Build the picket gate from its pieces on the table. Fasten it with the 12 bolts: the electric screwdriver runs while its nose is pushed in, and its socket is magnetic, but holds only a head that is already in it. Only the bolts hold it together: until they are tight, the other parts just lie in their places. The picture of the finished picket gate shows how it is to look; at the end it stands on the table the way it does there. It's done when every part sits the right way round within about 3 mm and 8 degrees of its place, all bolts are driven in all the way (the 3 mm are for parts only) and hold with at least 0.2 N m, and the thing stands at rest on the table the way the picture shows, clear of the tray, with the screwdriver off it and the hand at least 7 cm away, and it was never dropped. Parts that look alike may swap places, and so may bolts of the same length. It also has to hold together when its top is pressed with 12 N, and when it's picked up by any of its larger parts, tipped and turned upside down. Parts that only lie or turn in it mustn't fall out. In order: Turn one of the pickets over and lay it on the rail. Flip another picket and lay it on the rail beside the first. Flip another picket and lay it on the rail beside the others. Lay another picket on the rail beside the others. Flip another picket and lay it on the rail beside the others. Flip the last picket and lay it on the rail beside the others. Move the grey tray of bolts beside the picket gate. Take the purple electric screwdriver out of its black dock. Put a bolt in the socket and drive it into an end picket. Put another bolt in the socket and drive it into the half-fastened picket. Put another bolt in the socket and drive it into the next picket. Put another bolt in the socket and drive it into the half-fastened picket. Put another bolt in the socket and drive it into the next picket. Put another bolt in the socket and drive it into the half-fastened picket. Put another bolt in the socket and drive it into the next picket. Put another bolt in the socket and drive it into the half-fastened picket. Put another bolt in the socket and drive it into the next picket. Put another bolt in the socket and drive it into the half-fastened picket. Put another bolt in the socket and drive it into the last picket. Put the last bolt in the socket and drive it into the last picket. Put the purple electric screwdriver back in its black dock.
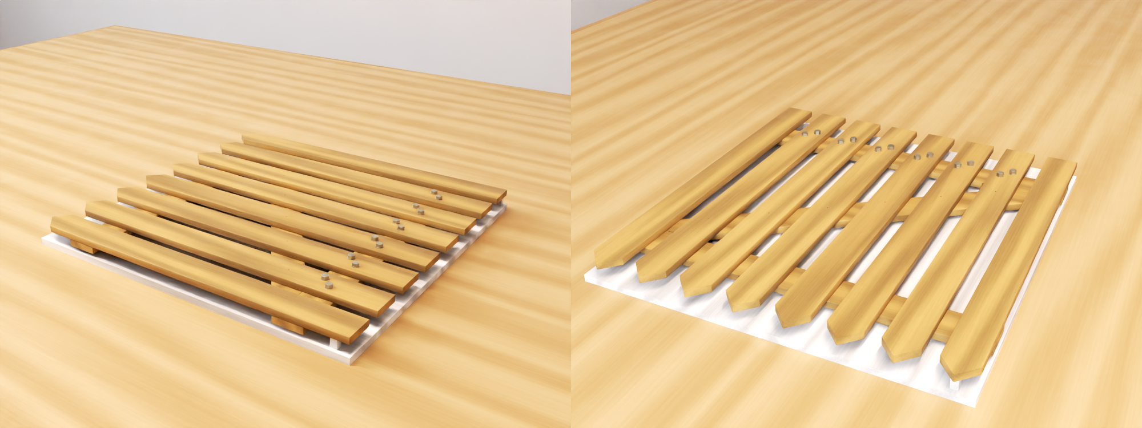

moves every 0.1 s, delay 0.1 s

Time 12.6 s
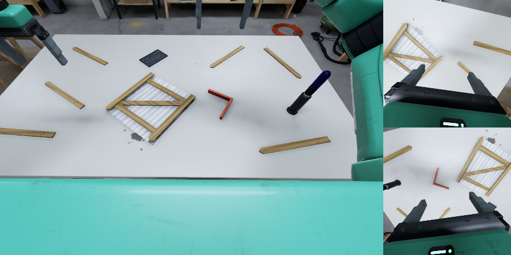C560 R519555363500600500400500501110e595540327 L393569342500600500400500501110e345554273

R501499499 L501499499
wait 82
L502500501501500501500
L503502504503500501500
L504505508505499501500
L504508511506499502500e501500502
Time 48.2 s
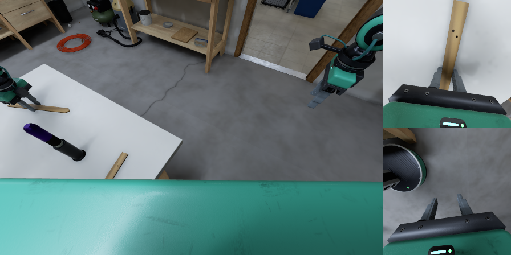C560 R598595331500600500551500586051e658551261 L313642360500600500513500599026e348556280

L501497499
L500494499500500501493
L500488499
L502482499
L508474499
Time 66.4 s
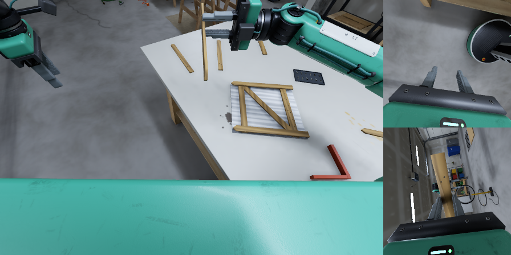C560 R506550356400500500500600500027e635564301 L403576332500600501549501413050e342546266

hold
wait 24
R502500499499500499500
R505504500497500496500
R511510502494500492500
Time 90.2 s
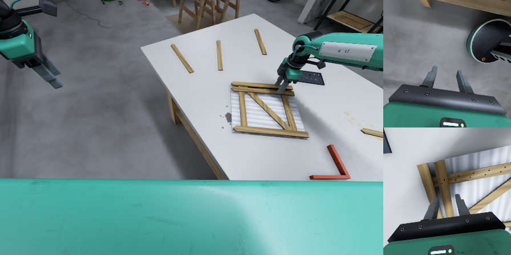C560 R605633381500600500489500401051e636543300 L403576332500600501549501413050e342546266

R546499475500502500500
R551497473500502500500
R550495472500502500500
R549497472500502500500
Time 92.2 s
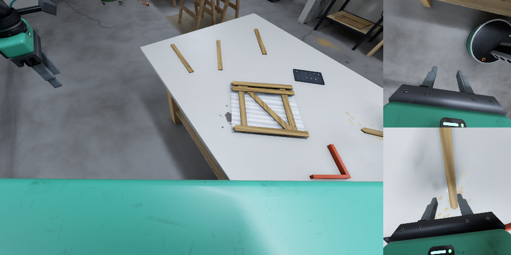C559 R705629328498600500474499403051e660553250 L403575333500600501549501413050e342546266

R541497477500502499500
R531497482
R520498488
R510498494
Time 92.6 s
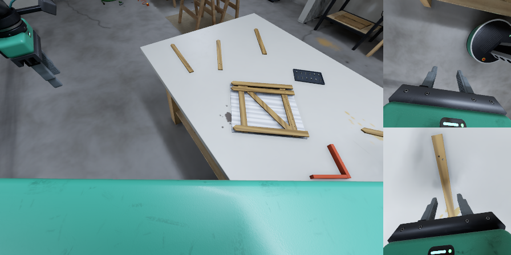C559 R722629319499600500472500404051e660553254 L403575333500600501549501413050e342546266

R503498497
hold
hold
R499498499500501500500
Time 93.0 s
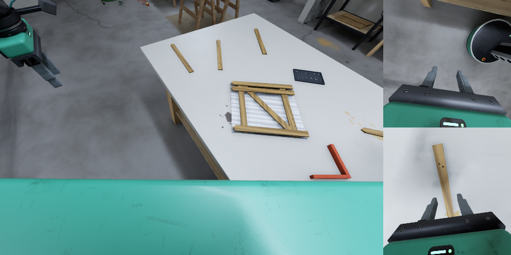C560 R726629317499600500472500404051e659554255 L403575333500600501549501413050e342546266

hold
hold
hold
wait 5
R499501499
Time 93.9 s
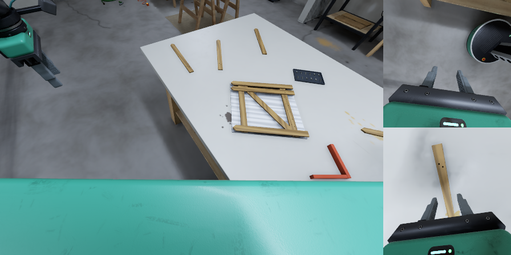C560 R726629317499600500471500404051e659554255 L403575333500600501549501413050e342546266

R498506500
R497513501
R496518502
R495521503500501500500
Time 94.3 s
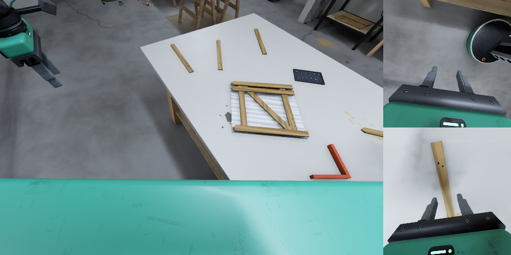C559 R725633318499600500471500404051e659555256 L403575333500600501549501413050e342546266

R495521502
R496517501
R498511500
R499506500
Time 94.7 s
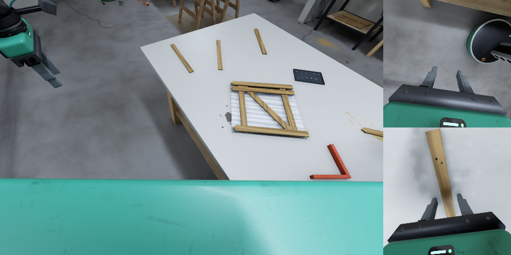C560 R724641319499600500470499405051e658557259 L403575332500600501549501413050e342546266

hold
R499500499
hold
hold
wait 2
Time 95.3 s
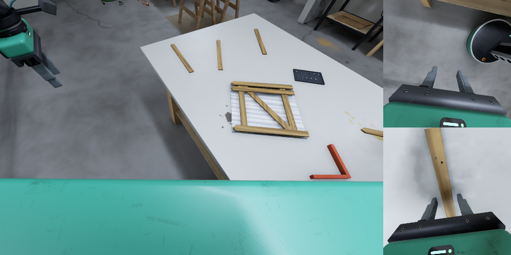C559 R724643319499600500470500405051e658558260 L403575333500600501549501413050e342546266

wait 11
R499500499500500500482
hold
R500499499
hold
R500499499500500500496
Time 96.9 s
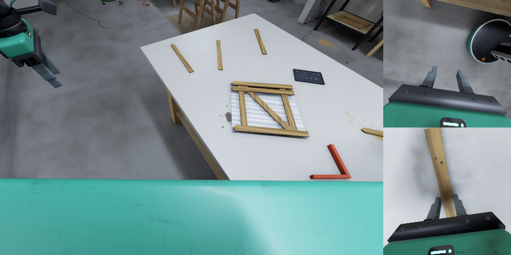C559 R724643319499600500470500405032e658558260 L403575333500600501549501413050e342546266

hold
R499498499500500500496
hold
hold
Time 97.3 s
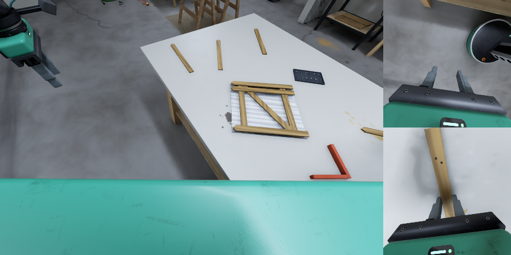C560 R724643319499600500470500405027e658558260 L403575333500600501549501413050e342546266

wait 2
R499496499
R499492500500500500492
R498485500
R494479500500499500500
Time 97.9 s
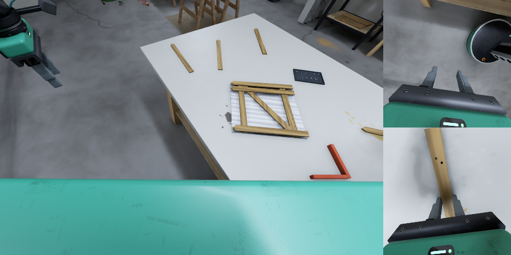C560 R724641319499600500470500405027e658558260 L403575332500600501549501413050e342546266

R487473500500497502504
R476472502500495505500
R463474503500492508500
R453478504501489510500
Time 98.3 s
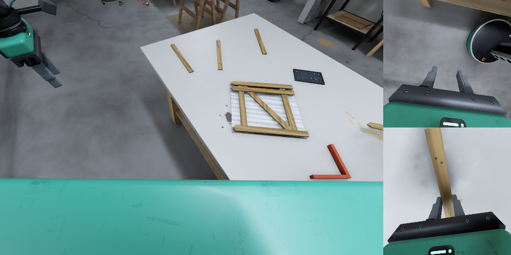C559 R719632320496600500474499403026e660554253 L403575332500600501549501413050e342546266

R446480505502487511500
R443482506502487512500
R441483507502486512500
R441483507503486513500
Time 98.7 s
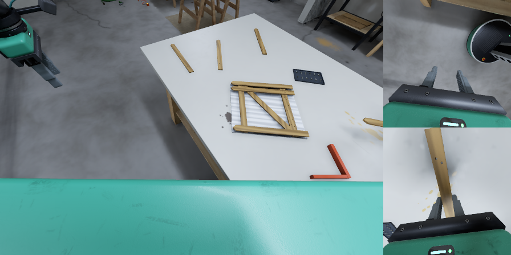C559 R698624322482598500491498400026e661554243 L403575333500600501549501413050e342546266

R442482506504487513500
R443481505505487513500
R444481506505487513500
R443482507505487513500
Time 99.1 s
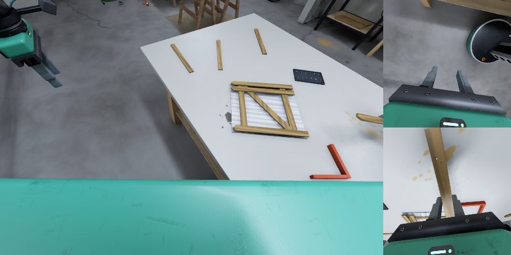C560 R674617325466594500511504401026e662555238 L403575333500600501549501413050e342546266

R443483507506487512500
R442484506507487512500
R440485506507488513500
R438487507508488513500
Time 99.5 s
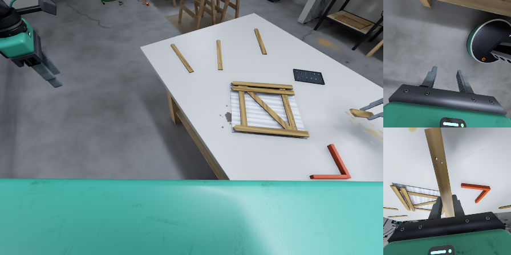C560 R654611327452588500526514404026e662555236 L403575333500600501549501413050e342546266

R438487507509489513500
R439487507509489513500 L502500500500499498500
R440488507509489513500 L507501501500497496500
R440489508509490513500 L515503504500494491500
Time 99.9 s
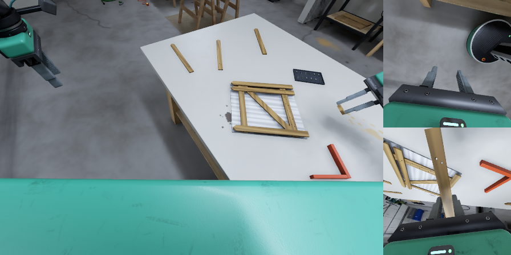C559 R626604331436577500539532414026e662555238 L403575333501600501550500413050e342546266

R440488508510490513500e499494516 L524505507499490484500
R440487508511491513500 L532506509497486478500
R441487508511491513500 L539507512495483474500
R442488508511492513500e497496522 L544508513494482472500
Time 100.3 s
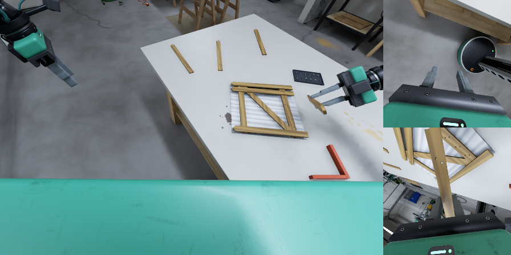C559 R601601334424565500544551426026e661554244 L413578336521598500560487421050e342548267

R442487508512492513500 L546508514492482471500
R442488508512493513500e495495527 L546507513490483471500
R442490508513494512500 L545506513489484470500e503517509
R442490508513494512500e492498532 L544505514487485470500
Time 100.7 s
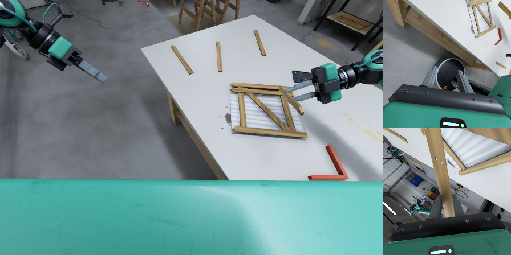C560 R577597338414550499541570441026e660554253 L432584342558582499565453441050e343553269

R442492506513494513500 L543506515485487471500e506521514
R443491507513495513500e489498536 L542504515485489471500
R444495507513496513500 L541506514483490471500e510529519
R443491508514497512500e485507538 L541501514483492471500
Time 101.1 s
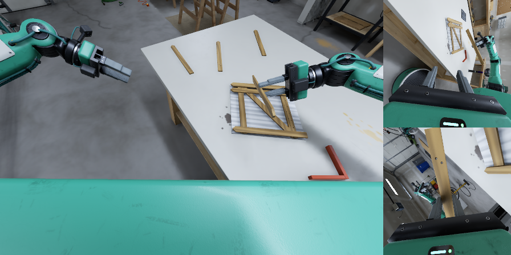C560 R553594340406535499532585459026e657555266 L450586348586551499547419466050e345560275

R442494507514497512500 L541503514482494472500
R442491508514498513500 L542500512485496475500
R442494507514498513500e477526540 L543503508488497480500
R443493507514499512500 L546501505491498486500e523529527
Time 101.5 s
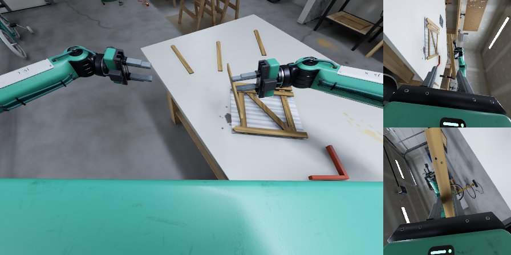C560 R530589344402518499518596479026e650560281 L467587354599514499514401491050e352572284

R446494507512500511500 L549500501495499493500
R454494506509501509500 L549496499
R463498504506501506500 L546498497500500499500
R473499502504501503500 L538497498
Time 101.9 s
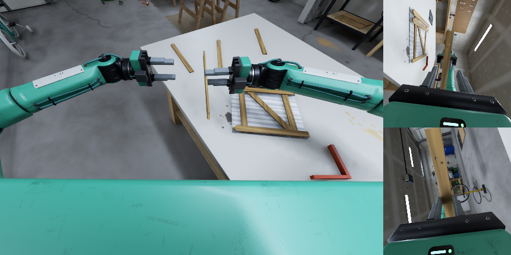C560 R508585346400503499503600496026e639569295 L487585355600501500501400500050e361579295

R483500500 L528499499
R491500499 L518499500
L510500499
L505500499
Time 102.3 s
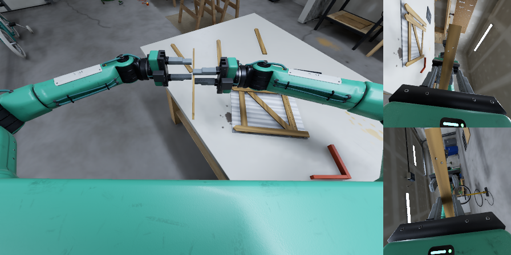C560 R499585347400501500501600500026e634573300 L500584355600500500500400500050e369581302

hold
hold
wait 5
L500499499500500500492
L499499499
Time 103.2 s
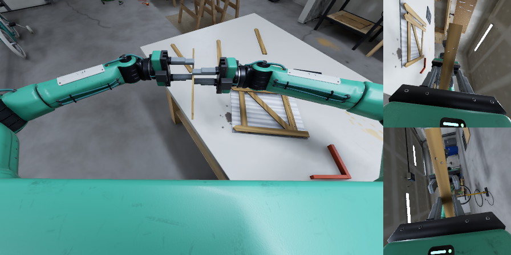C560 R499585347400501500501600500026e634573300 L501585355600500500500400500050e369581303

L498500499500500500474
hold
R500499499500500501500
hold
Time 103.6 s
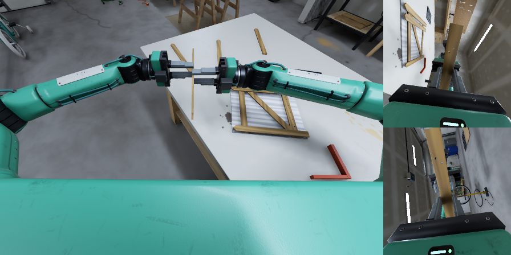C560 R499585347400501500501600500026e634572300 L501585355600500500500400500026e369581303

hold
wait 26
R500499499500500500524
hold
hold
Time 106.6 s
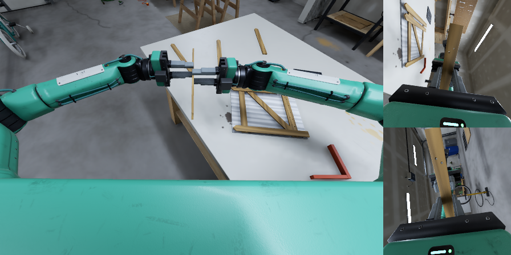C560 R499585347400500500500600500034e634573300 L501585355600500500500400500027e369581303

hold
hold
R502499499
R506499499 L499499498
R514500498 L496499498
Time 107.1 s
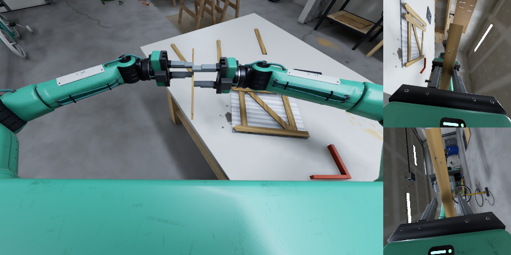C560 R499585347400500500500600500050e634573300 L501585355600500500500400500027e369581303

R523500498 L493499499
R533500497502500500500 L490499499
R541500496504500500500 L488499499
R547501494508500500500e523493469 L490499499
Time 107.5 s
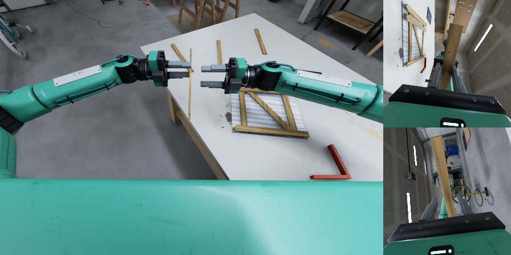C560 R509585347400500500500600501050e640572294 L498585355600500500500400500027e367581301

R550501491512499500500 L492499500
R551501489516499498500
R551503489519499495500
R550504488521498489500
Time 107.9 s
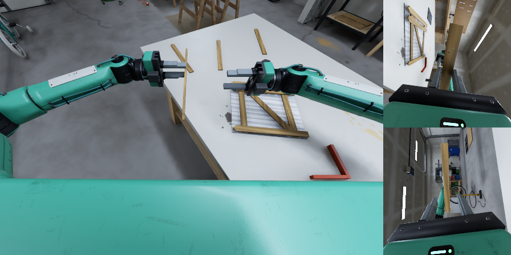C560 R529586344400501500501599517050e650569279 L494585356600500500500400500027e365581299

R548505489520498483500
R546506489519496478500
R546507490518495474500
R546508490517493471500
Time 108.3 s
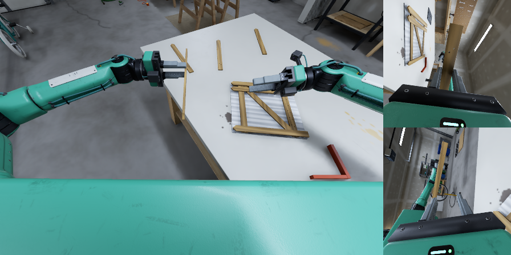C560 R550589339403523500520587544050e657562264 L494585356600500500500400500027e365581299

R546508491516492470500
R542507491514491469500
R539506492511491468500
R536505493508491467500
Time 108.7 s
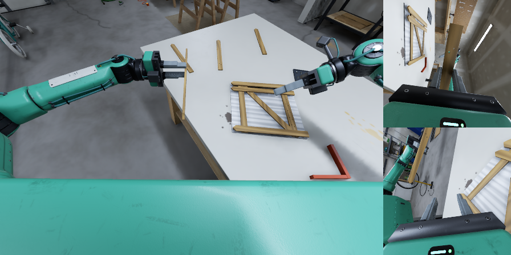C560 R569592335420560500546560566050e659556255 L494585356600500500500400500027e365581299

R534504493507490467500e498490507
R532504493505490467500
R532503494504490467500
R530502495503490468500
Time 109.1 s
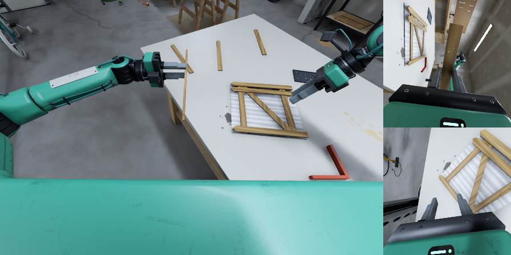C560 R584596333456590500557528578050e659554255 L494586356600500500500400500027e366582299

R527500496502491472500 L499499499
R520499496501493479500
R513499497500495485500
R506499498500497492500
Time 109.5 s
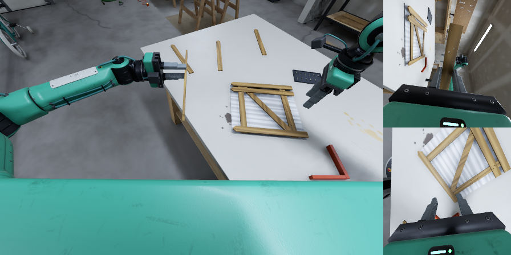C560 R596596331493600500553504585050e658553260 L494587356600500500500400500027e366582299

R502499499500499497500
hold
hold
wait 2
B500501498
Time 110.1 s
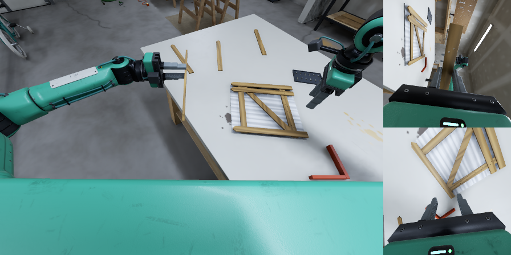C560 R598596331500600500551500586050e658552261 L494586356600500500500400500027e366582299

B500503494
B501505488
B502508481
B503511474
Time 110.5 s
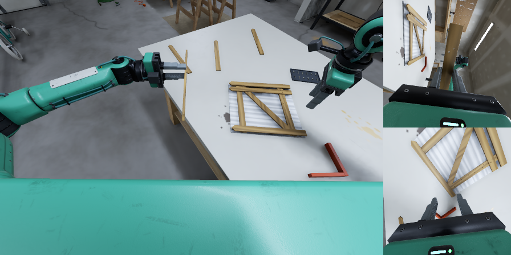C560 R598596331500600500551500586050e658552262 L494586356600500500500400500027e365582298

B503514468
B503516462
B504519457
B505521451
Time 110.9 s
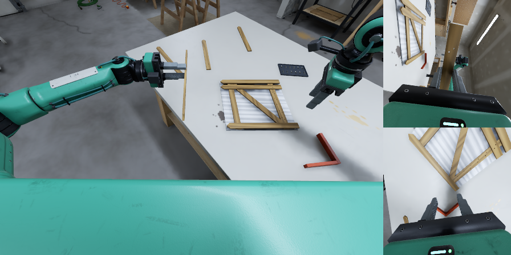C560 R598596331500600500551500586050e658552263 L494586356600500500500400500027e365582297

B505523445
B506525440
B506527436
B507529431
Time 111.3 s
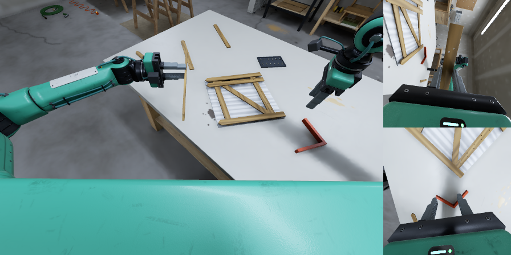C560 R598596331500600500551500586050e658552265 L494586356600500500500400500027e365582296

B507531427
B508533424
B509533421
B509535417
